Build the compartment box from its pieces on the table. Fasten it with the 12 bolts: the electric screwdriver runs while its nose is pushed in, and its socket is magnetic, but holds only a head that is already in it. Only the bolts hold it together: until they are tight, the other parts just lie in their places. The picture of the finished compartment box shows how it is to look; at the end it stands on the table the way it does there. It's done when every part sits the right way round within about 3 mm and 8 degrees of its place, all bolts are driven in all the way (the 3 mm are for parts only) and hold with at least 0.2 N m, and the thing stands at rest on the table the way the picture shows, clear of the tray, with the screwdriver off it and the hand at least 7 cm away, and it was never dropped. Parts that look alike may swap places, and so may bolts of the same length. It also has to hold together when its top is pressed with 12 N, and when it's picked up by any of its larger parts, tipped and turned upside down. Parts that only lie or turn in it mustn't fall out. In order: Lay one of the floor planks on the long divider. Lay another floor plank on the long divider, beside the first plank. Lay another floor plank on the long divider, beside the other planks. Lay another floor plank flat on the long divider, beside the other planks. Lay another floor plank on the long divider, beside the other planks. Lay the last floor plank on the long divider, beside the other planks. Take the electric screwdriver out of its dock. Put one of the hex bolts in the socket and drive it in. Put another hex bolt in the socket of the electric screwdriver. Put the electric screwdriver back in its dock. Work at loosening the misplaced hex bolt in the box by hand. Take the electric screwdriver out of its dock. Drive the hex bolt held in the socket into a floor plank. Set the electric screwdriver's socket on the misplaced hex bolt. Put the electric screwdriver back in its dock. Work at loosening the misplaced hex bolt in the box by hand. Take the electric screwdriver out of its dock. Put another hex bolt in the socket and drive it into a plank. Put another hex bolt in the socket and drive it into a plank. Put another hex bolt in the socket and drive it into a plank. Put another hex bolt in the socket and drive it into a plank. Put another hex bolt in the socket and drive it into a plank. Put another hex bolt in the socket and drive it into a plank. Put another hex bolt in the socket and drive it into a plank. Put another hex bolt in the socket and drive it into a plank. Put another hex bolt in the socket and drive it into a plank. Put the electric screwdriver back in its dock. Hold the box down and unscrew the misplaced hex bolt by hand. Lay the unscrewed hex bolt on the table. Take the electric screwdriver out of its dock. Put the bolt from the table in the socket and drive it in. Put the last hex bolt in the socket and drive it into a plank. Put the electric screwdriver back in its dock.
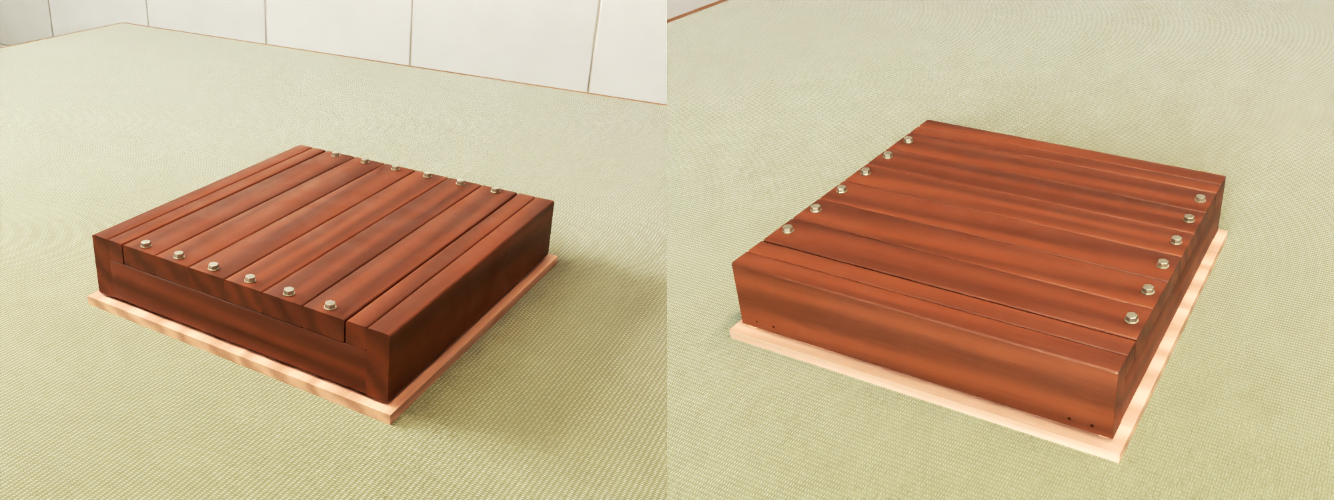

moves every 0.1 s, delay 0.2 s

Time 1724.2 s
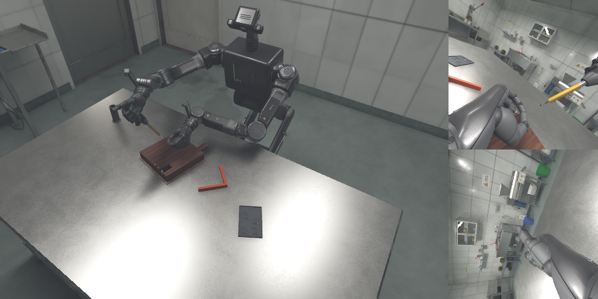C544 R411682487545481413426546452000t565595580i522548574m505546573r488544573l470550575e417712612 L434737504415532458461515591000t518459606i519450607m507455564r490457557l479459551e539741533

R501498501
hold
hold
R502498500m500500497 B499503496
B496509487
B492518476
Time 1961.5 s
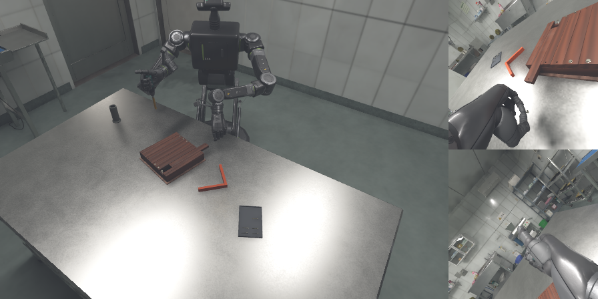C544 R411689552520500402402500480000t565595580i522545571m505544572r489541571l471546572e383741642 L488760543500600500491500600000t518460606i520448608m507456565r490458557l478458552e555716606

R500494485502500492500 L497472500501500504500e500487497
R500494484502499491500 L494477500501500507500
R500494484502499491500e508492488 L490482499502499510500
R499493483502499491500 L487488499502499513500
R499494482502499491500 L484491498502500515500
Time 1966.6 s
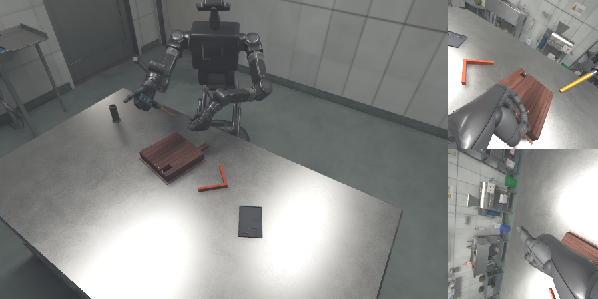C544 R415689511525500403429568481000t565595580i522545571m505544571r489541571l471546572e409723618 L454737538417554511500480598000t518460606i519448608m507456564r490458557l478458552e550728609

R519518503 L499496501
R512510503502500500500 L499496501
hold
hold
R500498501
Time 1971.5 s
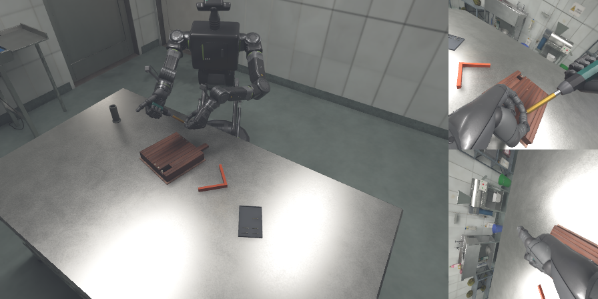C544 R424700511525506403428568486000t565595580i522545571m505544571r489541571l471546572e414728619 L451733537417554511500480598000t517460606i519448608m507456564r490458557l478458552e547725608

L502501502
L505503502
Rr500500497 L507505503t500498499
L508506504
L508507504
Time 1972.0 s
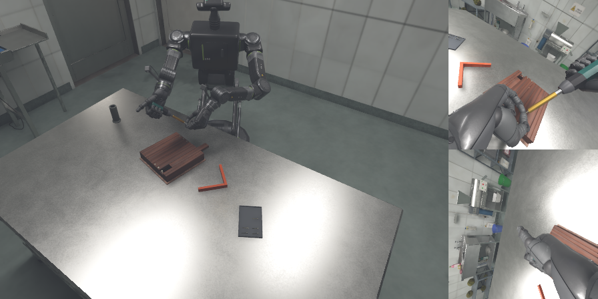C544 R424700512525506403428568486000t565595580i522545571m505544571r489541571l471546572e414728619 L452734537417554511500480598000t518460607i519448608m507456564r490458557l478458552e547726608

L507506503t500497499
L505503503t500496498i500502499
hold
L501500502
Li501503499
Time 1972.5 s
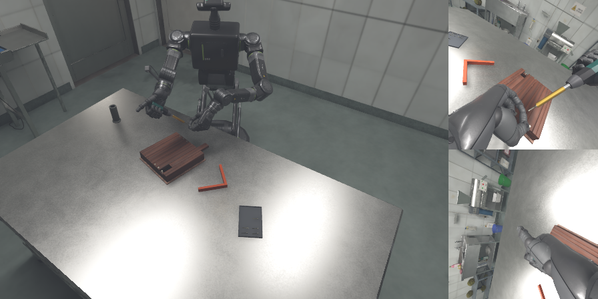C544 R424700511525506403428568486000t565595580i522545571m505544571r489541571l471546572e414728619 L455737538416554511500480598000t518459606i519449607m507456564r490458557l478458552e551728610

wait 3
Lt501496498
hold
hold
Lt500496498i500503498
hold
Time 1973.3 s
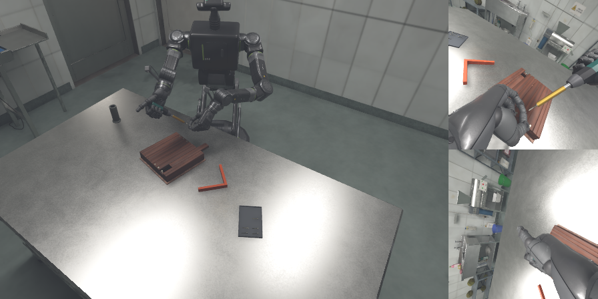C544 R424700511525506403428568486000t565595580i522545571m505544571r489541571l471546572e414728619 L456738538416554511500480598000t518459606i520449607m507456564r490458557l478458552e551728610

hold
hold
hold
hold
hold
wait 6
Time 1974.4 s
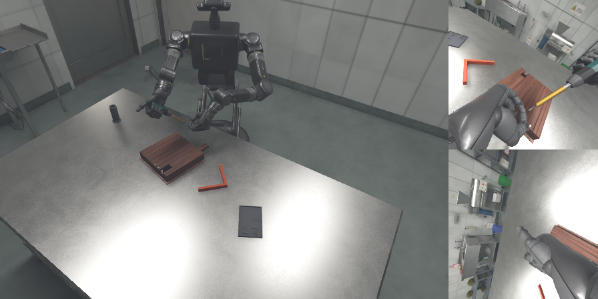C544 R424700511525506403428568486000t565595580i522545571m505544571r489541571l471546572e414728619 L455738538416554511500480598000t517459606i520449607m507456564r490458557l478458552e551728610

hold
hold
hold
hold
hold
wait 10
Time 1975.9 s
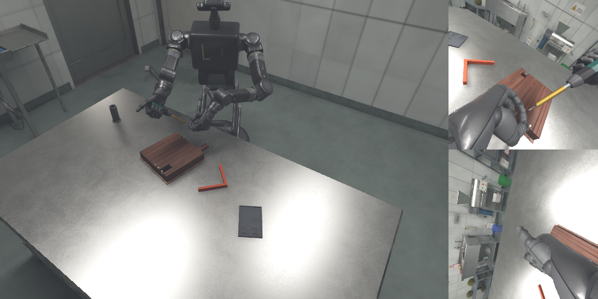C544 R424700511525506403428568486000t565595580i522545571m505544571r489541571l471546572e414728619 L455738538416554511500480598000t517459606i520449607m507456564r490458557l478458552e551728610

hold
hold
hold
hold
hold
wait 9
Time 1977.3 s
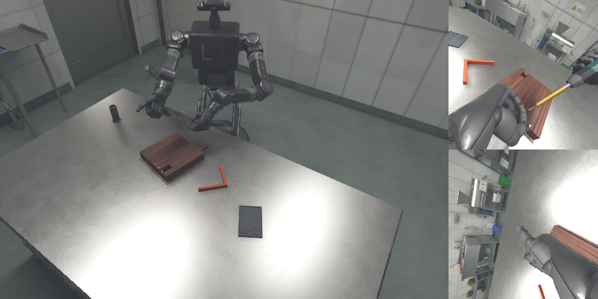C544 R424700511525506403428568486000t565595580i522545571m505544571r489541571l471546572e414728619 L455738538416554511500480598000t517459606i520449607m507456564r490458557l478458552e551728610

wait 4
R498495501
R491489499
R486484497
R485484497
R489488498
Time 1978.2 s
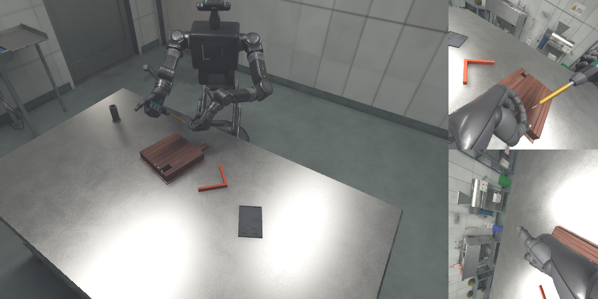C544 R422698511525506403428568486000t565595580i522545571m505544571r489541571l471546572e413727618 L456738538416554511500480598000t517459606i520449607m507456564r490458557l478458552e551728610

hold
R499496501
hold
hold
hold
B501504495
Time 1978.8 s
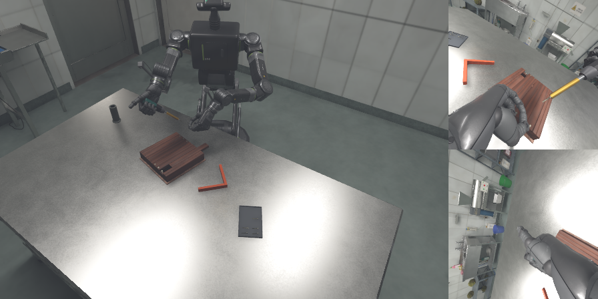C544 R418694510525506403428568486000t565595580i522545571m505544571r489541571l471546572e411723617 L455738538416554511500480598000t517459606i520449607m507456564r490458557l478458552e551728610

B504513486
B508523475
B512533464
B515541455
B518548447
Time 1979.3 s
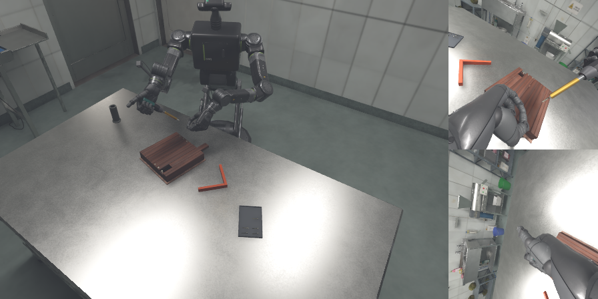C544 R414694511521506402428568489000t565595580i522545571m505544571r489541571l471546572e413723618 L453737538417554514504481598000t517459606i520449607m507456564r490458557l478458552e552728605

B521554440
B523559434
B525562431
B526563429
B525564429
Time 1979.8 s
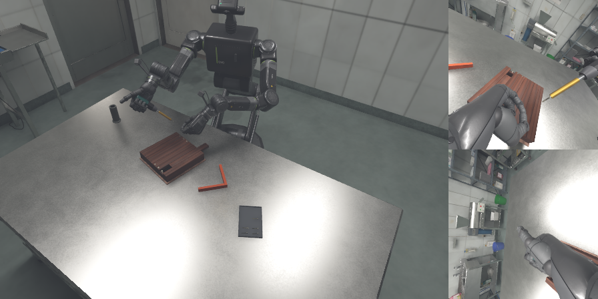C544 R403694516500506400427568504000t565595580i522545571m505544571r489541571l471546572e423723621 L446737534422554531524480595000t517459606i520449607m507456564r490458557l478458552e556728581

B524562430
B524560433
R501498501 B522554440
B519549446
B515542453
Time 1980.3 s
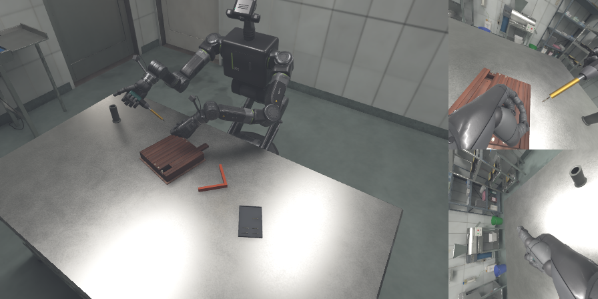C544 R389694525475506403430568522000t565595580i522545571m505544571r489541570l471546572e435723622 L436737532432554550548480586000t517459606i520449607m507456564r490458557l478458552e554728548

B512534462
B509525472
B506515483
B502507492
B498507492
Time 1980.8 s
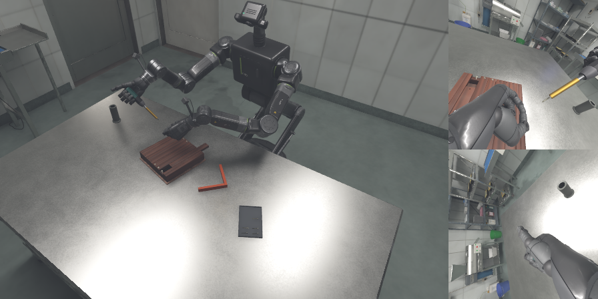C544 R382694532460506408435568533000t565595580i522545571m505544571r489541570l471546572e443724621 L430737531441554560560480577000t517459606i520449607m507456564r490458557l478458552e548728529

B494514484
Ri500500497 B491524472
B488535461
B485544451
B483550444
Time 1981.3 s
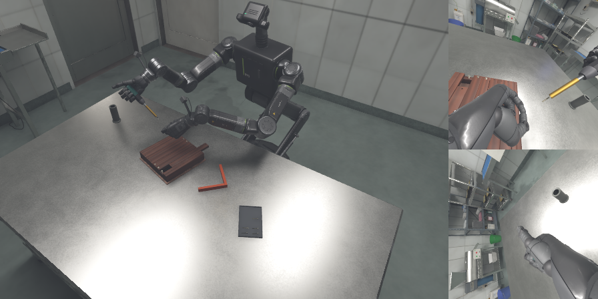C544 R381694540454506411437569537000t565595580i522545571m505544571r489541570l471546572e448724624 L428738536445554563565480573000t517459606i520449607m507456564r490458557l478458552e548728525

B482556436
B481561431
B480564427
B479566425
B480566426
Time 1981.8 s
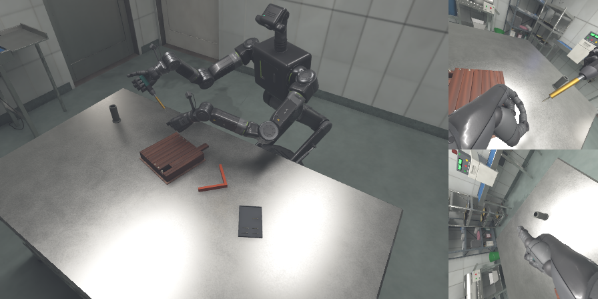C544 R388694562438506422445568548000t565595580i522545571m505544571r489541570l471546572e473723633 L434737549458554573578480560000t517459606i520449607m507456564r490458557l478458552e549728516

B480564428
B482559433
R499500501500501499500 B483554438
B485547447
B486540454
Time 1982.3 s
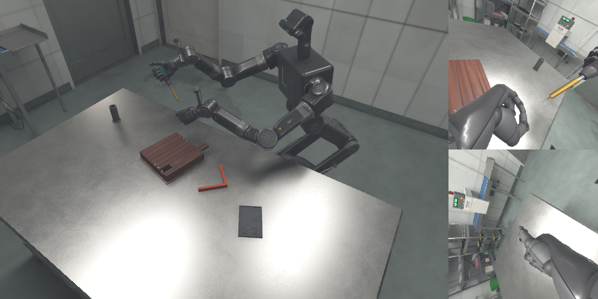C544 R407694593418506443462568562000t565595580i522545571m505544571r489541570l471546572e505723637 L447737568481554582592480534000t517459606i520449607m507456564r490458557l478458552e547728504

B489531464
B492521476
B496511487
hold
hold
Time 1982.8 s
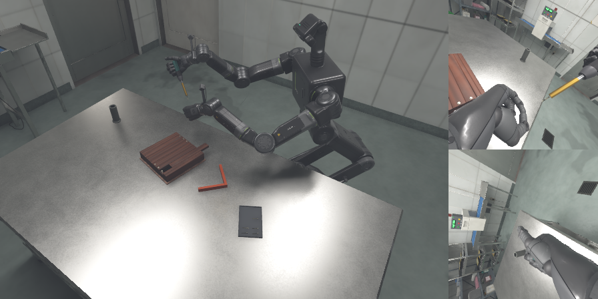C544 R420694607410506457472568568000t565595580i522545571m505544571r489541570l471546572e524723635 L456737575494554584596480520000t517459606i520449607m507456564r490458557l478458552e544728497

hold
hold
hold
hold
hold
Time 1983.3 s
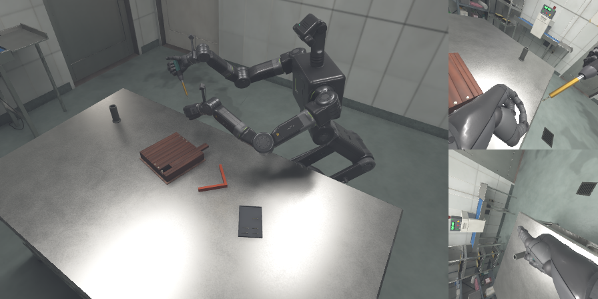C544 R420694609409506458473568568000t565595580i522545571m505544571r489541570l471546572e525723635 L455738577495554584596480519000t517459606i520449607m507456564r490458557l478458552e544728497

hold
hold
hold
hold
hold
hold
